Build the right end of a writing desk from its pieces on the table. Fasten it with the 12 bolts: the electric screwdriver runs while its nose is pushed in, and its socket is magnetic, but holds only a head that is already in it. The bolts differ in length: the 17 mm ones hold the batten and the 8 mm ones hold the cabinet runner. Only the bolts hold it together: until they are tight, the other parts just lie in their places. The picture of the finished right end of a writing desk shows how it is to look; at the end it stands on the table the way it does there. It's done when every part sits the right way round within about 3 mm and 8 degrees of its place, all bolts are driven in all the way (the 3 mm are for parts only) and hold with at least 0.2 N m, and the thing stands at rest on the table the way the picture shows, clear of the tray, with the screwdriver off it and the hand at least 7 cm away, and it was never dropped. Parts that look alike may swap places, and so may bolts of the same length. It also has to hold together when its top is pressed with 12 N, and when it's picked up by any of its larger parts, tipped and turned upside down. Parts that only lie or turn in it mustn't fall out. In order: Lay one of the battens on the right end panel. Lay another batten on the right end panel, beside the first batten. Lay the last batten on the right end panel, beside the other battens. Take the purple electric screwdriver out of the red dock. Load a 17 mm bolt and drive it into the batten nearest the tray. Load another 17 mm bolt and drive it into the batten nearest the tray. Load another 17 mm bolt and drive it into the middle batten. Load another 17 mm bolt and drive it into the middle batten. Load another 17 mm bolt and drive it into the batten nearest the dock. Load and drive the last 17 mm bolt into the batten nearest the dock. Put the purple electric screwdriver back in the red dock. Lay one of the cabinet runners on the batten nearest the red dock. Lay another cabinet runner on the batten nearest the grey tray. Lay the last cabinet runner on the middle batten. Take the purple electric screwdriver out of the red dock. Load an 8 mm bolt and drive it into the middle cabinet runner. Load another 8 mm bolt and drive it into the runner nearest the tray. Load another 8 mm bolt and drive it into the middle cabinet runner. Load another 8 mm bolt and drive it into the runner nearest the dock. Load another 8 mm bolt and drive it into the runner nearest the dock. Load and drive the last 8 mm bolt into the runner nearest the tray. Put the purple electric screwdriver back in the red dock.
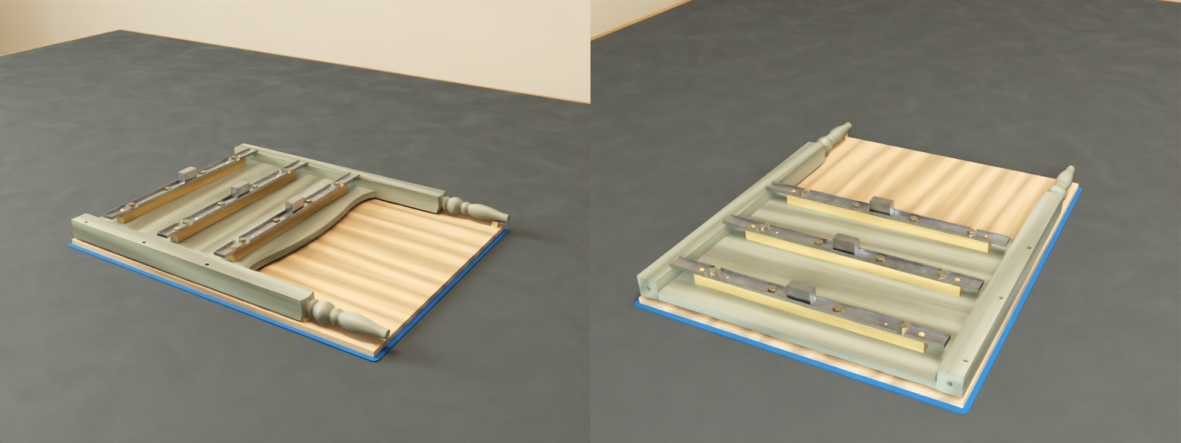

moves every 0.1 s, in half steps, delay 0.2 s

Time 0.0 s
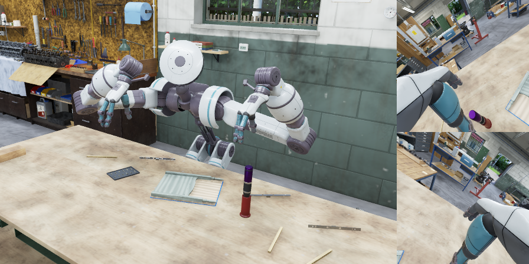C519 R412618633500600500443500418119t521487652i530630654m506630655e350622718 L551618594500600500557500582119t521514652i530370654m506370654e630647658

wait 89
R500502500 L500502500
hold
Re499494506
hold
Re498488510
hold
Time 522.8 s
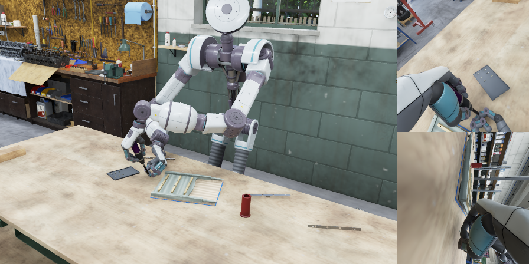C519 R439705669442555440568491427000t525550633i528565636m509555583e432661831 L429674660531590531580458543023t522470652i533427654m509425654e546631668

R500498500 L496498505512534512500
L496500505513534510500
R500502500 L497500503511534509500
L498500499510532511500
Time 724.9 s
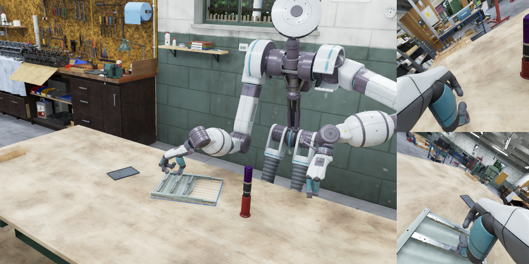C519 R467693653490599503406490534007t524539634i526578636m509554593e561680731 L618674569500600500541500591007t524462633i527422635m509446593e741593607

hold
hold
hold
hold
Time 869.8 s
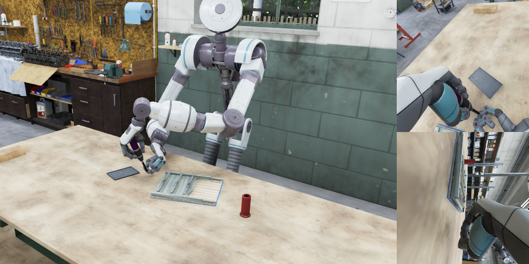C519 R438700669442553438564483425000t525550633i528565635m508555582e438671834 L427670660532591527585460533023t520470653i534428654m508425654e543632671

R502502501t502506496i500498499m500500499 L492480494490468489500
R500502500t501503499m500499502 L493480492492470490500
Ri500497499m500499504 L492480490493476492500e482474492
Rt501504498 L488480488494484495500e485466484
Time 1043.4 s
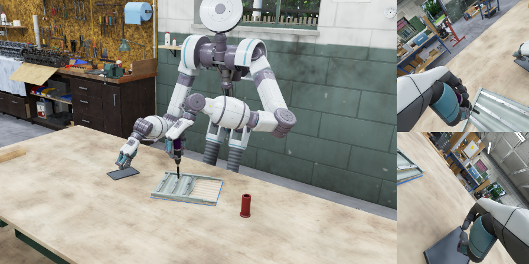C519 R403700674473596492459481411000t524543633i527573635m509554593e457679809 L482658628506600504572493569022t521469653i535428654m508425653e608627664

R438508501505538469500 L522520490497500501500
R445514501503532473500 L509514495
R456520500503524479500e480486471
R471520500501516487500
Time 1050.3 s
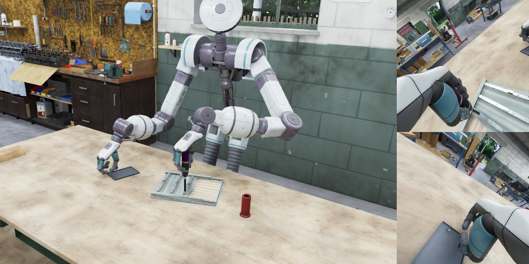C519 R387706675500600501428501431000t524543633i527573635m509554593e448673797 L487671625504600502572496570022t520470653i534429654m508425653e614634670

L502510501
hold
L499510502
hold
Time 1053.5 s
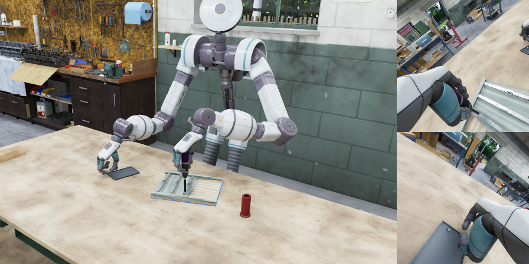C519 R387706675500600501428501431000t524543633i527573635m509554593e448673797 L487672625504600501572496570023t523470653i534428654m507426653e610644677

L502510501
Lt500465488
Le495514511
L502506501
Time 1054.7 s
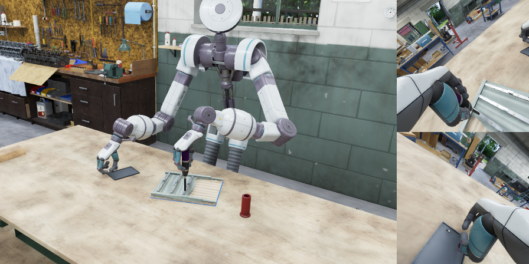C519 R387705675500600501428500431000t524543633i527573635m509554593e448673797 L488669624504600502572496570022t521470653i534428654m507425653e609644677

Lt501465488
hold
hold
hold
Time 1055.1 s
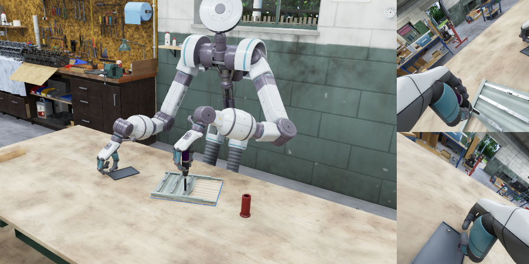C519 R387706674500600501428501431000t524543633i527573635m509554593e448673797 L487669624504600502572496570022t520470653i534429654m507425653e609644677

hold
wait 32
R503500499
R509500495499502502500e497500503
R518502490499506502500e493498501
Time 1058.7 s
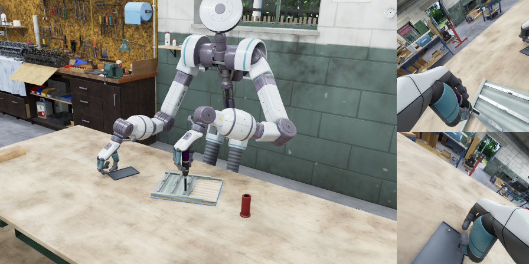C519 R387706675500600501428501431000t524543633i527573635m509554593e448673797 L488669625504600502572496570022t520470653i534429654m507425653e609644677

R526504486500512500500e495498496
R532506482498514499500 L500496500
R530510483500512500500e509502489
R521510488500508500500e498498495
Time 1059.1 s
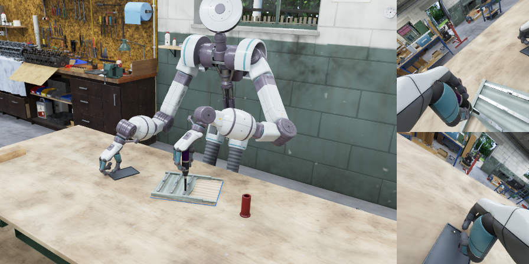C519 R392707672500600500423500436000t524543633i527573635m509554593e448673796 L487669625504600502572496570022t520470653i534429654m507425653e609644677

R509506495e486494502
R503506499e483494508
R500504500
hold
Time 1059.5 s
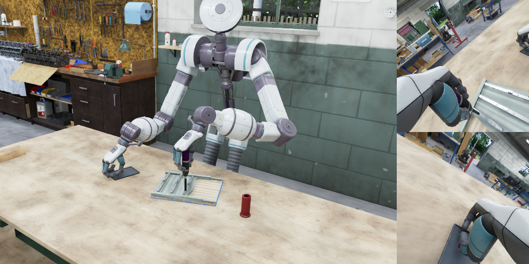C519 R395708670499600500421500439000t524543633i527573635m509554593e446672796 L487669625504600502572496570022t520470653i534429654m507425653e609644677

hold
hold
hold
hold
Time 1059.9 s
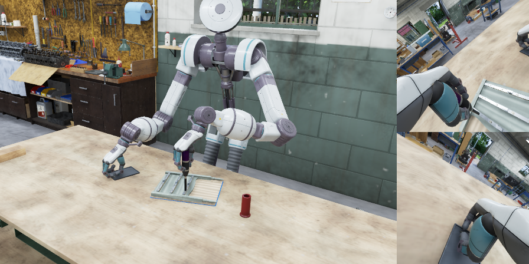C519 R395709670500600500421500439000t524543633i527573635m509554593e446672796 L488669625504600502572496570022t520470653i534429654m507425653e609645677

hold
Ri499501501 Lt503464488
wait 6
Ri499501501e513504495
R500500500
hold
R502500501
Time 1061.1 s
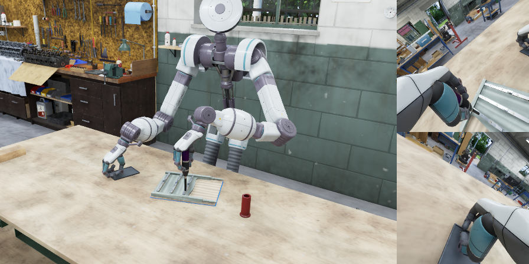C519 R395708670500600500421500439000t524543633i527573635m509554593e448673796 L488669625504600502572496570022t520470653i534429654m507425653e609644677

R505500504
R506500505
R508500506
R508498506
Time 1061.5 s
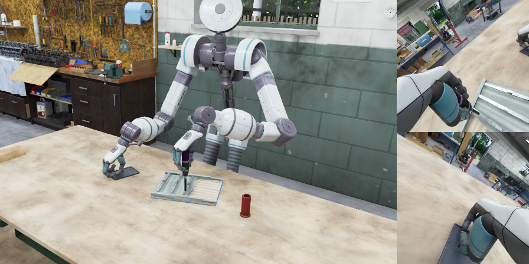C519 R395708671500600500421500439000t524543633i527573636m509554593e448673796 L487669625504600502572496570022t520470653i534429654m507425653e609644677

R506498505
R506500505i500499499
R507500503
R507502503
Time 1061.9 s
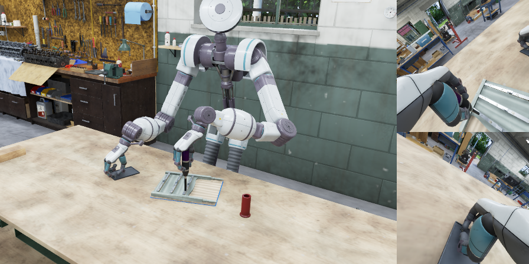C519 R397708672500600500421500439000t524543633i527573636m509554593e449673797 L488669625504600502572496570022t520470653i534429654m507425653e609644677

R505500504
R506502505
R506502505
R506504505
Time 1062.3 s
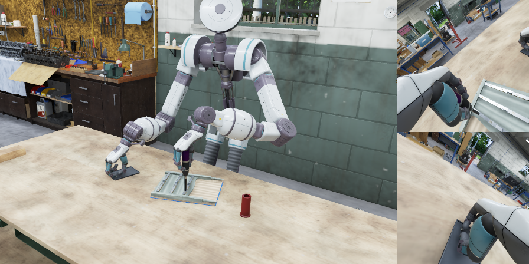C519 R398708673500600500421500439000t524543633i527573635m509554593e449674798 L488669625504600502572496570022t520470653i534429654m507425653e609644677

R506502505
R506502505
R506502505
R506500505 Li496516493
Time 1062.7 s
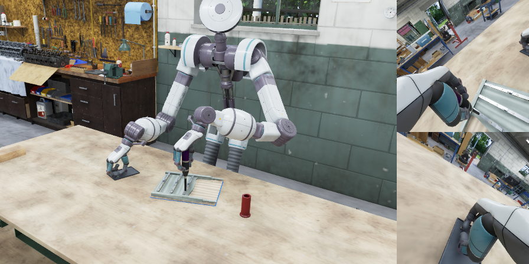C519 R400709674500600500421500439000t524543633i527573635m509554593e450675800 L488669625504600502572496570022t520470653i534429654m507425653e609644677

R505500504
R505500504
R505500504
hold
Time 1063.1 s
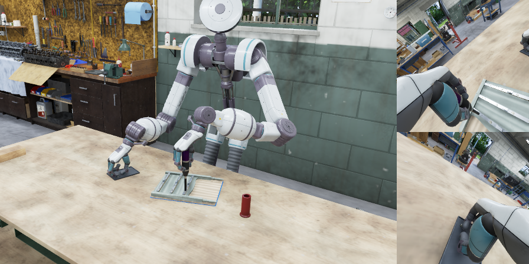C519 R401709675500600500421500439000t524543633i527573635m509554593e451675801 L488669625504600502572496570022t520470653i533429654m507425653e609644677

R501500503
hold
hold
hold
R500498500 Lt502464488
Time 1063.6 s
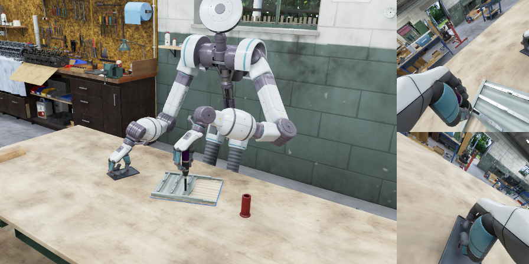C519 R401709675500600500421500439000t524543633i527573635m509554593e451675801 L488669625504600502572496570022t520470653i533429654m507425653e609644677

R500490500
R502484501
R502488501 Lt503464488
Li497515494
R500498500
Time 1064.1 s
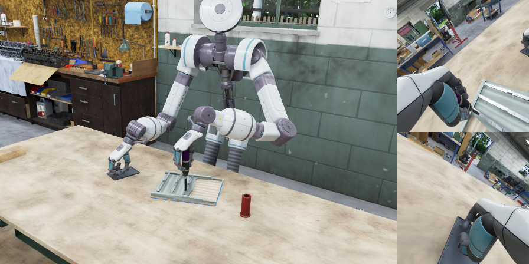C519 R401707675500600500421500439000t524543633i527573635m509554593e451675801 L488669625504600502572496570022t519470653i533429654m507425653e609644677

hold
hold
hold
hold
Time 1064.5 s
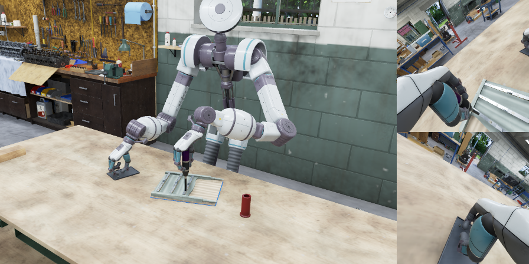C519 R401707675500600500421500439000t524543633i527573635m509554593e451675801 L488669625504600502572496570023t519470653i533429654m507425653e609644677

R499500502500504500500
R498500504500508500500
R499500506500516500500e502500496
R498498510500526500500e493496497
R496498514500536500500e495496491
R495498515500542500500e492494488
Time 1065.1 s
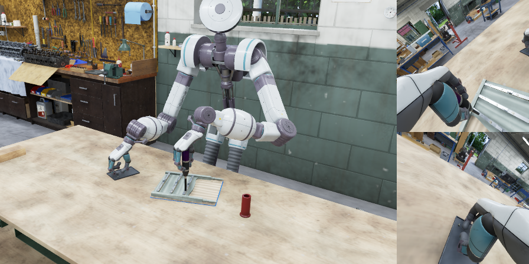C519 R401707676500600500417500444000t524543633i527573635m509554593e452675800 L488669625504600502572496570023t519470653i533429654m507425653e609644677

R497498516502546501500e493494481
R494496517502548501500e486490478
R495498515502544501500e488490477
R495498515502540501500
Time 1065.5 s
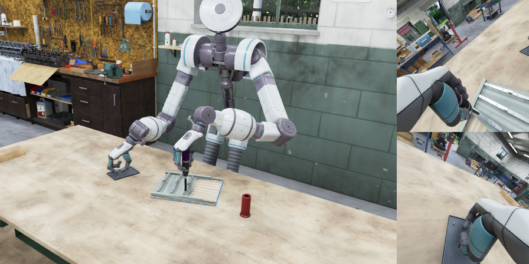C519 R400706679500600500403500475000t524543633i527573635m509554593e449674797 L488669625504600502572496570023t519470653i533429654m507425653e609645677

R499500513502532501500
R499500506500522500500
R498498504500512500500
hold
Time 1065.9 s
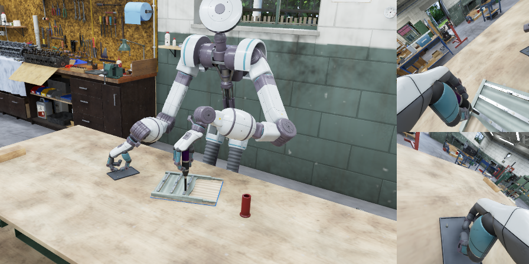C519 R399706682499600500400499500000t524543633i527573635m509554593e451673794 L487669625504600502572496570023t519470653i533429654m507425653e609645677

hold
hold
hold
hold
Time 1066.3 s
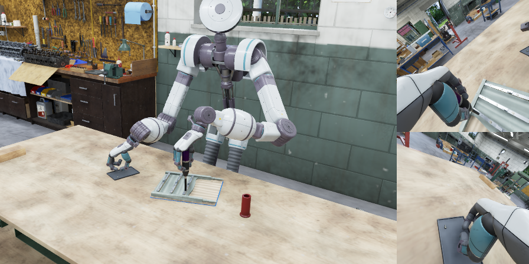C519 R399706682499600500400499505000t524543633i527573635m509554593e452674792 L488669625504600502572496570023t519470653i533429654m507425653e609645677

hold
hold
hold
hold
hold
Lt504464488
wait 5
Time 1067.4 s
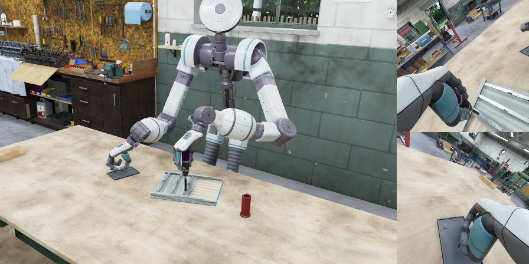C519 R399706682499600500400499505000t524543633i527573635m509554593e452674792 L488669625504600502572496570023t519470653i533429654m507425653e609645677

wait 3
R498500499500494500500
R497500497500488500500
R494498493500478500500e476494515
R492498490500468500500
R489498486500458500500
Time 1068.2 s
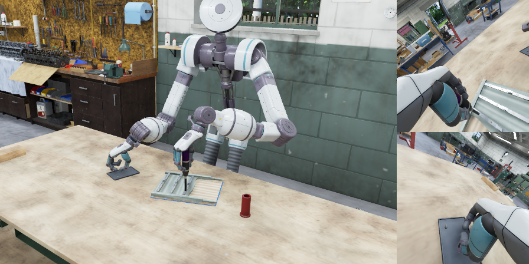C519 R399706681499600500400499496000t524543633i527573635m509554593e450673794 L488669625504600502572496570023t519470653i533429654m507425653e609645677

R490500484501452498500
R488498483498448499500
R488498483498448499500
R490500484498448499500e449478534
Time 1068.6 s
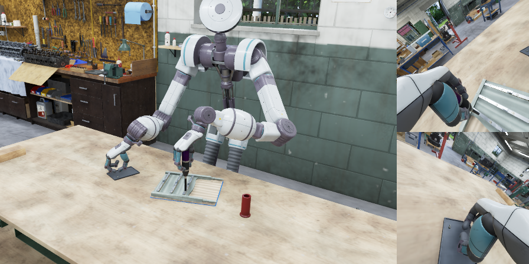C519 R397706679499600501405500468000t524543633i527573635m509554593e444671798 L488669625504600502572496570023t519470653i533429654m507425653e609645677

R488498483498448499500
R488498483496448498500
R490500484497448497500
R488500483499448497500
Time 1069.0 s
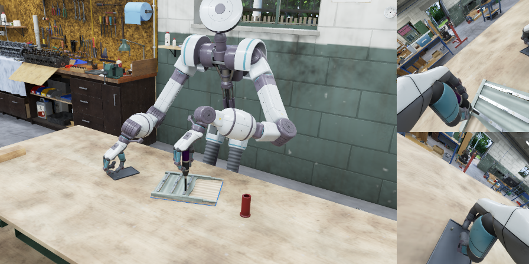C519 R394706675498600501424500435000t524543633i527573635m509554593e433667804 L488669625504600502572496570023t519470653i533429654m507425653e609644677

R486498483499448497500
R488498483497448497500
R488498483496450498500 Lt503464488
R487498485498454499500
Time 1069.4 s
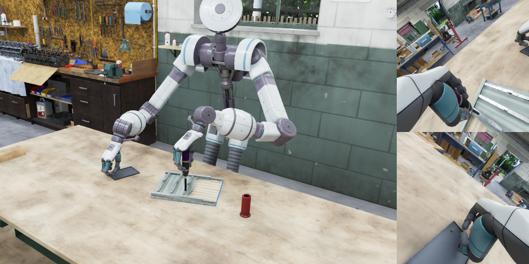C519 R392706671499600501458501409000t524543633i527573635m509554593e421659807 L488669625504600502572496570023t519470653i533429654m507425653e609644677

R491500487499460497500
R493498490499470497500
R496500494499480497500
R497498497498490499500
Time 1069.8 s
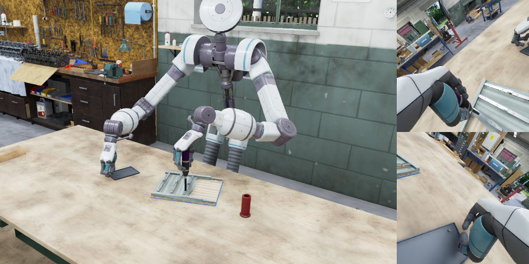C519 R390706668499600501483500401000t524543633i527573635m509554593e415654805 L487669625504600502572496570023t519470653i533429654m507425653e609644677

hold
hold
hold
hold
hold
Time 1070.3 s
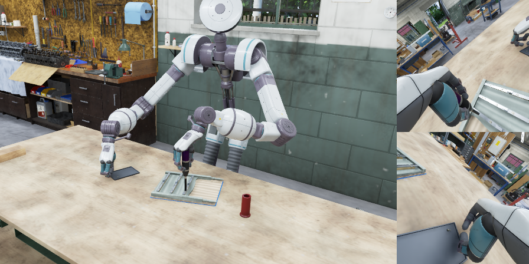C519 R389706667499600500490500401000t524543633i527573635m509554593e414652804 L488669625504600502572496570023t519470653i533429654m507425653e609644677

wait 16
R502500501500498500500
R510500502500496500500
R523502504500494500500
R535504505500490500500
R537506506501488498500
R531508505501490498500
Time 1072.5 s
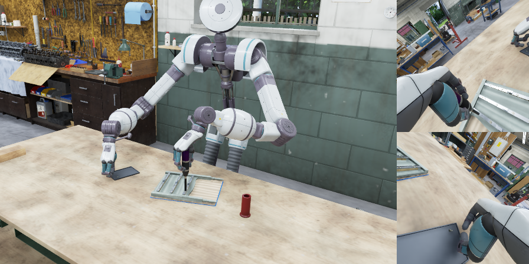C519 R392706668499600500493500400000t524543633i527573635m509554593e414653805 L487669625504600502572496570023t519470653i533429654m507425653e609644677

R523508504500494500500
R513508501
R503506499
hold
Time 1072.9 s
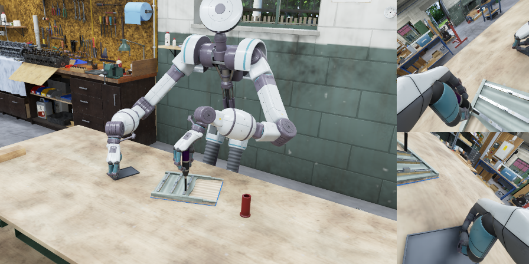C519 R399708669499600500500500400000t524543633i527573635m509554593e415654806 L488669625504600502572496570023t519470653i533429654m507425653e609644677

hold
R499500502
Lm500519490
hold
Ri500501501
hold
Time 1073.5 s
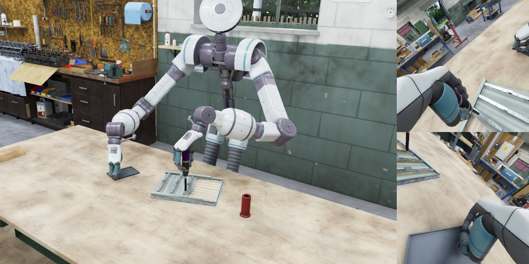C519 R398708669500600500499500400000t524543633i527573635m509554593e415654806 L488669625504600502572496570023t519470653i533429654m507425653e609644677

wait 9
Ri499501500
R501500503
R500500504
R499500506
R500502509
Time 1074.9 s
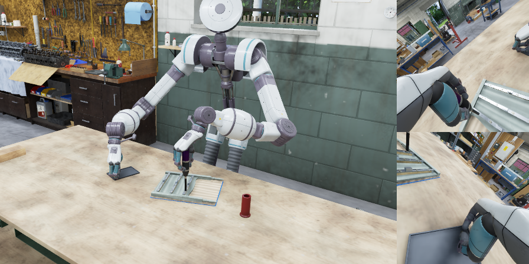C519 R399708669500600500499500400000t524543633i527574635m509554593e415654807 L488669625504600502572496570023t519470653i533429654m507425653e609644677

R500502509i500499500
R500502509
R500500509
R500502509
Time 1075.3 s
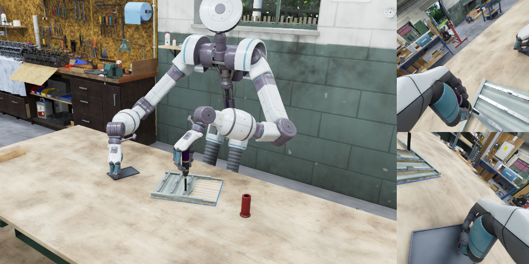C519 R399709671500600500499500400000t524543633i527573636m509554593e415654808 L488669625504600502572496570023t519470653i533429654m507425653e609644677

R499502506
R499502506
R501500507
R500500509
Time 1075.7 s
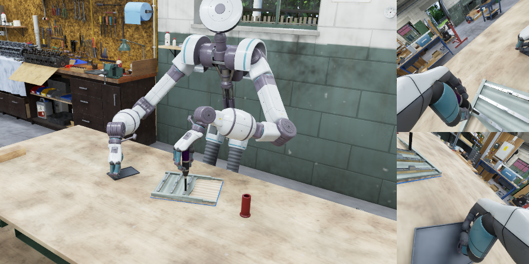C519 R399709672500600500499500400000t524543633i527573636m509554593e415654810 L488669625504600502572496570023t519470653i533429654m507425653e609644677

R500500509
R499500506
R500500504
hold
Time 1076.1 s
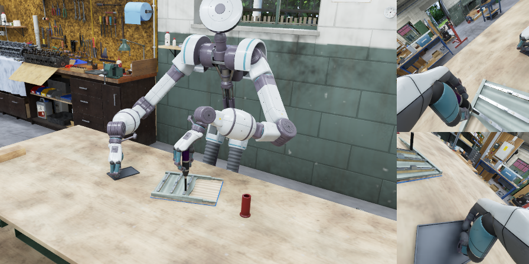C519 R399709674500600500499500400000t524543633i527573636m509554593e414654811 L488669625504600502572496570023t519470653i533429654m507425653e609644677

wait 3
R500498500
R500490500
R500484500
R500488500
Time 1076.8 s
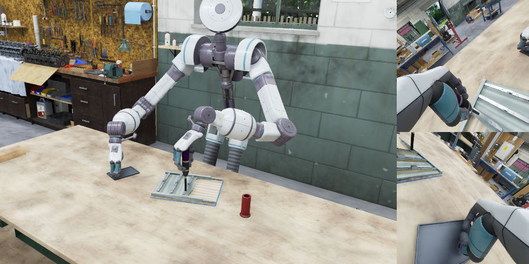C519 R399709674500600500499500400000t524543633i527573636m509554593e414654812 L488669625504600502572496570023t519470653i533429654m507425653e609644677

hold
hold
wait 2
Lm501519491
hold
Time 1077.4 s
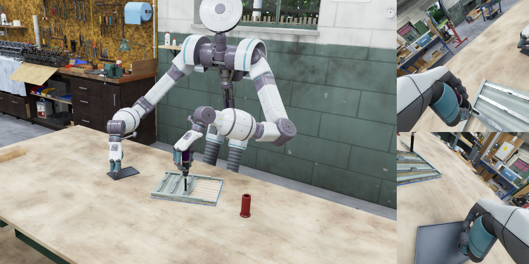C519 R398707674500600500499500400000t524543633i527573636m509554593e414653812 L488669625504600502572496570023t519470653i533429654m507425653e609644677

R499498502500502500500
R499498502500508500500
R500500504500520500500
R501500507500530500500
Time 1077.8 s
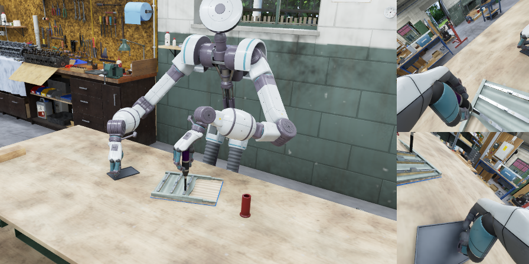C519 R398707674500600500497500400000t524543633i527573636m509554593e414654812 L487669625504600502572496570023t519470653i533429654m509425654e609644677

R499498508500540500500
R497496507500550500500
R498500510500554500500
R498498510499556502500 Lt504464488
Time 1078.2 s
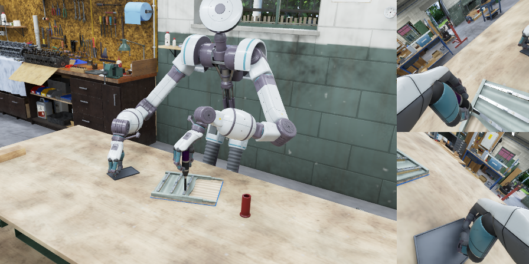C519 R398707676501600500469500405000t524543633i527573636m509554593e420659814 L488669625504600502572496570023t519470653i533429654m509425654e609644677

R498498510501556503500
R500498511501556503500
R498498510501556503500
R498500510501554503500
